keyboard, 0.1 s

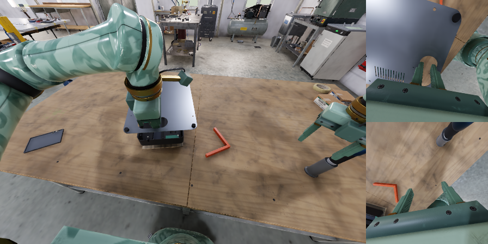R 400 311 191, 0 100 0, 67 0 -75, 72. L -77 262 238, -2 99 15, 10 15 -98, 18. Base. Head 8 47. Camera 536, 0 74 68, 100 0 0

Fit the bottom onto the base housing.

L> a3 f13 w19 z22
